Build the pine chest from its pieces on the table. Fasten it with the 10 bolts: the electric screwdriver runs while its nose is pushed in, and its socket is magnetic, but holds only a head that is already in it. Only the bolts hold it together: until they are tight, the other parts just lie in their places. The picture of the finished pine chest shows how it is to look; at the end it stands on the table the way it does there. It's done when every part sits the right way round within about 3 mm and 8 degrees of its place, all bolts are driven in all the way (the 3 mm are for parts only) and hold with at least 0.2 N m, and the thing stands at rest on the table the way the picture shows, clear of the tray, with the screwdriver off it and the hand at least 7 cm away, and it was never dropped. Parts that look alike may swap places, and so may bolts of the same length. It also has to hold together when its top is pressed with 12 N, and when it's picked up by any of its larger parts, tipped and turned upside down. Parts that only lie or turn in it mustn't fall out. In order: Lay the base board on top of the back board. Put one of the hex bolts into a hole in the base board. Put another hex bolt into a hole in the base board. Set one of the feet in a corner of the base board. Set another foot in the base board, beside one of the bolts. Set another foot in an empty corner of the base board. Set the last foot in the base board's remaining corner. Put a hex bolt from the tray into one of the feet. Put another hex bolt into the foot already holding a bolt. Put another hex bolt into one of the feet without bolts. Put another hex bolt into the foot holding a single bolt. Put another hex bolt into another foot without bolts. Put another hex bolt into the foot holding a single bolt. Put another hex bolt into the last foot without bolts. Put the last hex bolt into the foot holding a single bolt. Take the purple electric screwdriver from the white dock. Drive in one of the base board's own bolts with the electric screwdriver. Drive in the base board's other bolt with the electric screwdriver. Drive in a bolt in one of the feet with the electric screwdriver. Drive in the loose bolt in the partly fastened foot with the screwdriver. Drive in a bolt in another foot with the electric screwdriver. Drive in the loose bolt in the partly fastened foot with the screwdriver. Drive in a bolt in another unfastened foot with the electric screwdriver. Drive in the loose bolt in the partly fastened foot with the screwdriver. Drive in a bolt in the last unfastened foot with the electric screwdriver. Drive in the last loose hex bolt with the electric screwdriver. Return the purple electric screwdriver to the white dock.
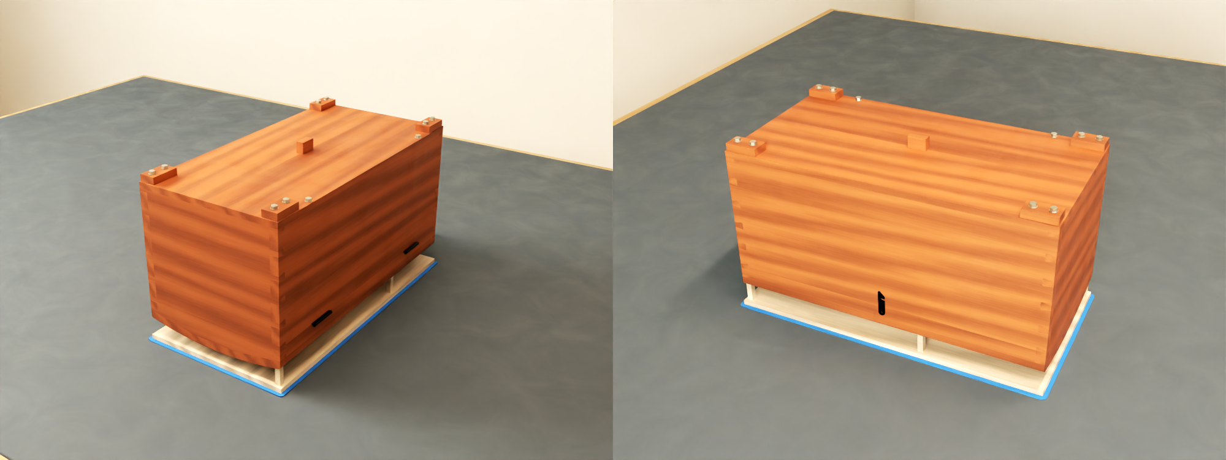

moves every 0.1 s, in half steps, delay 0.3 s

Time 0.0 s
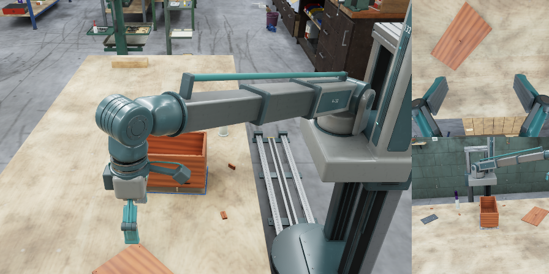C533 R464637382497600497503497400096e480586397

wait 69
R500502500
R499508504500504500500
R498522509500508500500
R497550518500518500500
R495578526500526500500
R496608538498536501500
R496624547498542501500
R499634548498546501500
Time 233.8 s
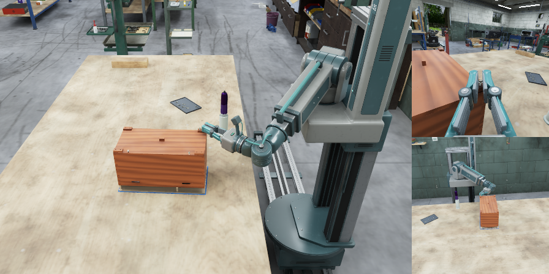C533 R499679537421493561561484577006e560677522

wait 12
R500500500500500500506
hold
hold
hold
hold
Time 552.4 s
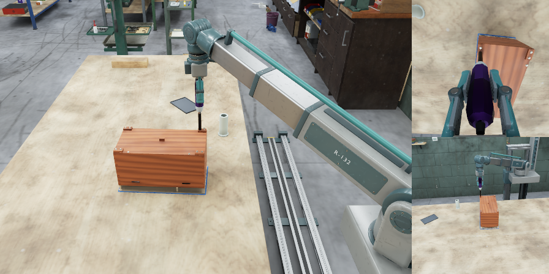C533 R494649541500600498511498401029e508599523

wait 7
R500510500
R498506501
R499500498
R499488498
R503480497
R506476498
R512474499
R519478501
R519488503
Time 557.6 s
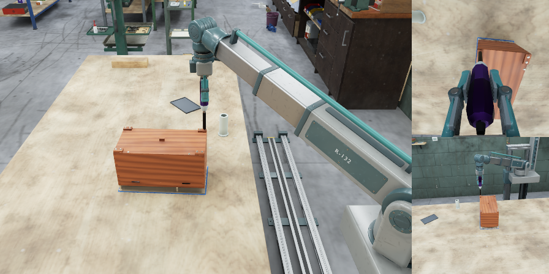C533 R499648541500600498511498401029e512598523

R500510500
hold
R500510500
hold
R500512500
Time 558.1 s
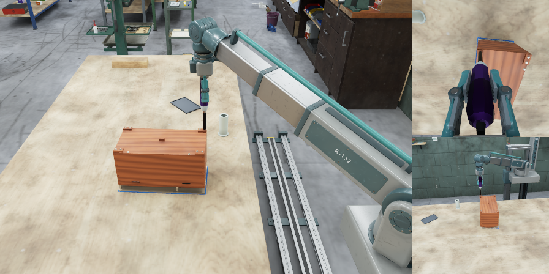C533 R499649541500600498511498401029e512598522

hold
hold
hold
hold
R500510500
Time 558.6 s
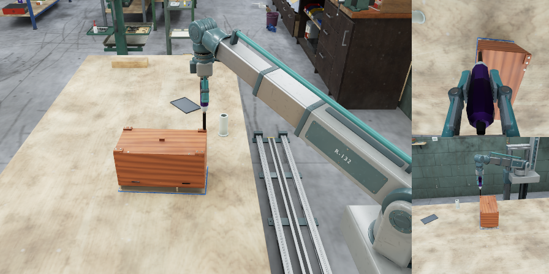C533 R499649541500600498511498401029e512598523

hold
hold
R500510500
hold
R500512500
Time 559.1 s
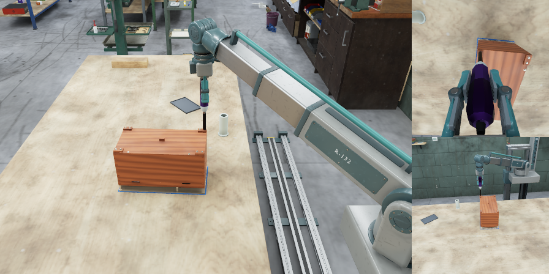C533 R499649541500600498511498401029e512598522

hold
R500510500
hold
R500510500
hold
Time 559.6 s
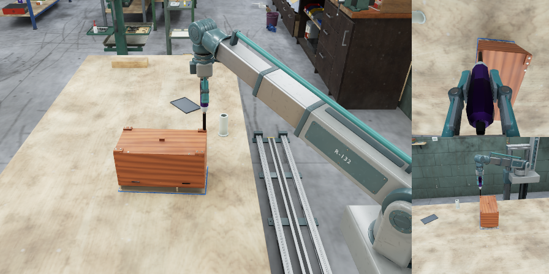C533 R499649541500600499511499401029e512599522

hold
R500510500
hold
hold
hold
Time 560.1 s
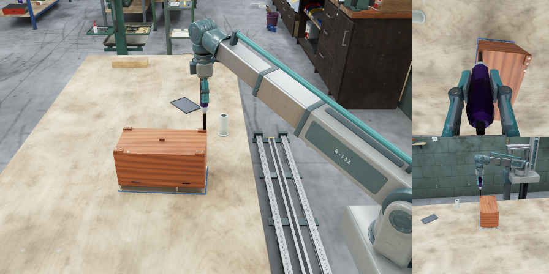C533 R499650541500600498512498401029e512599522

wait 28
R500508500
R500504500
R500496500
R501488502
R504484513
R510484528
R518490555
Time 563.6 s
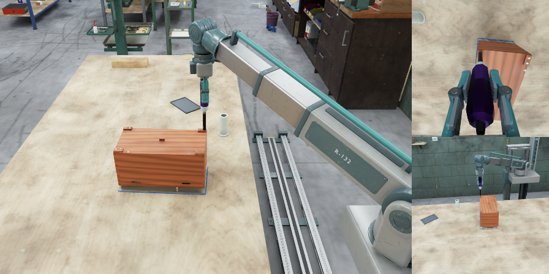C533 R499649541500600498511498401029e512598522

R528502584504502499500
R533518603
R539528618500502500500
R544530627
R545532631
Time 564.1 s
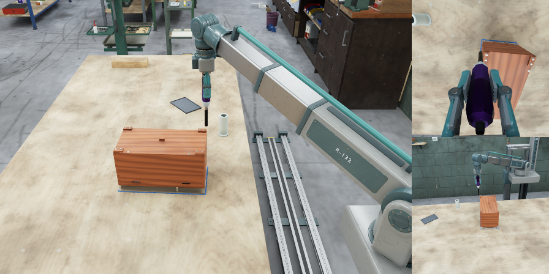C533 R501647547500600498511498401029e514597528

R541534632
R541536632
R542536634
R541534632
R541536624500498500500
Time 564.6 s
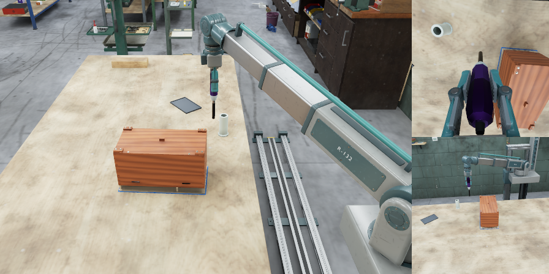C533 R509653571500600498510498401029e520601550

R539540610
R530548585
R523558560
R514568536
R509576518
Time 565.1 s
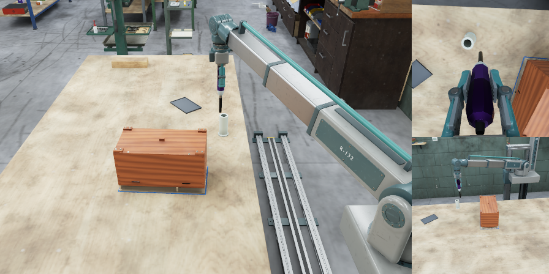C533 R517660595500600498511498401029e526607574

R506584507
R502588499
R499584498
R499576498
R502560499
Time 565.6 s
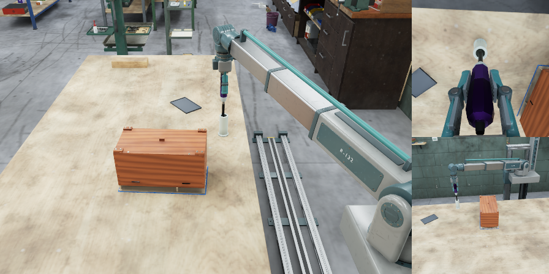C533 R520674603501600498511498401029e529619581

R501546498
R501530498
R501520498
R502510499
hold
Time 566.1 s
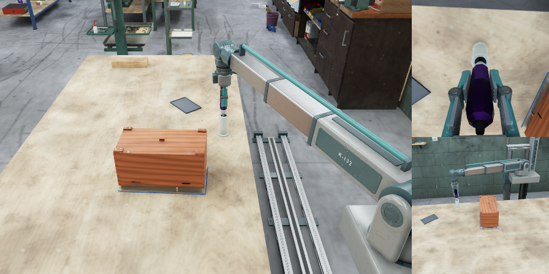C533 R520688603501600498511498401029e529632581

hold
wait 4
R500500500
R500504500
R500508500
R500512500
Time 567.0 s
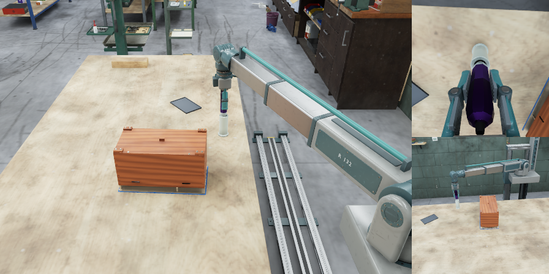C533 R520690603501600498511498401029e529634580

R500512500
hold
R498504499
hold
R500500500500500500500
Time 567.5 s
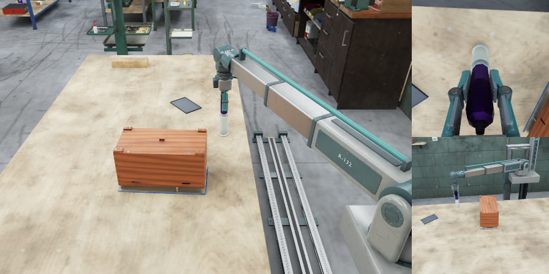C533 R520692603501600498511498401029e529636581

hold
hold
hold
hold
hold
R500500500500500500521
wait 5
R500498500
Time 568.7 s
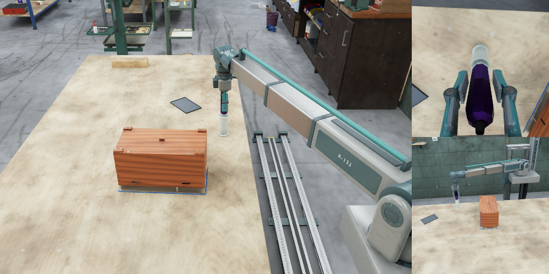C533 R520692603501600498511498401046e529636580

R499492502
R499480502
R498456501
R498432501
R501404498
R503390495
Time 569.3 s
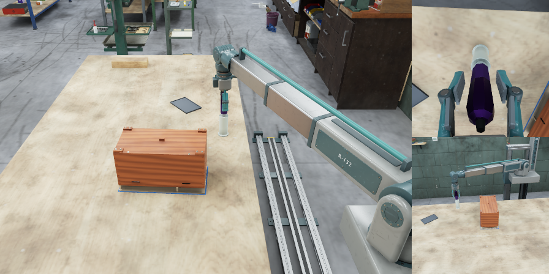C533 R520691603501600498511498401050e529635581

R503388497
R501402498
R500428500
R501454502
hold
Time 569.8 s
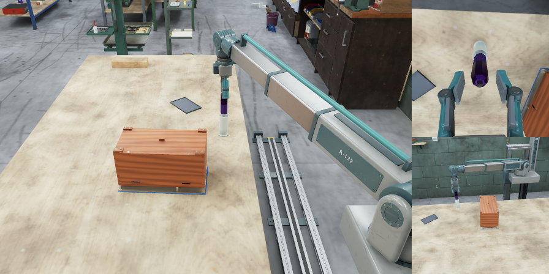C533 R520674603501600498511498401050e529620580

R501490502
R500496500
hold
hold
hold
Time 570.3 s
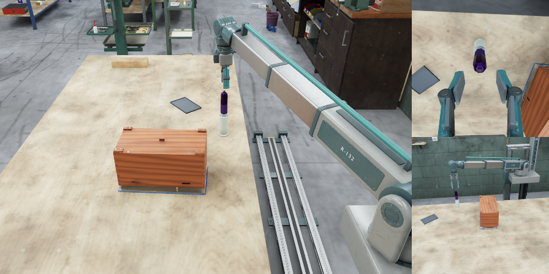C533 R521665603501600498511498401050e529611581

hold
hold
hold
hold
hold
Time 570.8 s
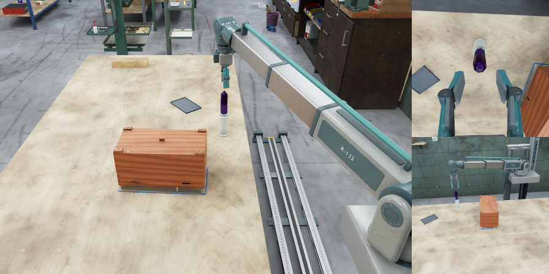C533 R521664603501600498511498401050e529611581

hold
hold
hold
hold
hold
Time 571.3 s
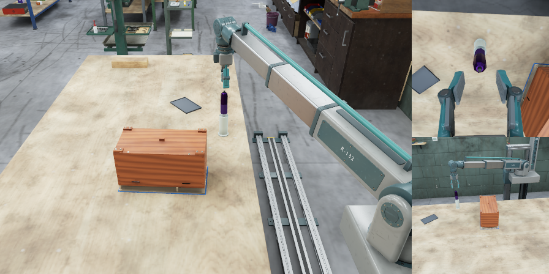C533 R521664603501600498511498401050e529611581

done
